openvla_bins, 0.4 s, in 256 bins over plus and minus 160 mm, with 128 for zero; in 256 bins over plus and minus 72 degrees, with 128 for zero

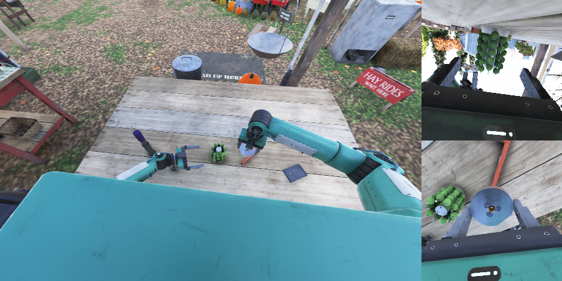R 181 42 693, 0 53 85, 91 35 -22, 76. L -65 87 791, 96 -10 27, -23 -83 52, 110. Base. Camera 790, 0 -53 -85

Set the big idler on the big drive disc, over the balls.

68 112 127 128 151 164 153 128 128 128 128 128 128 255 128 128 128
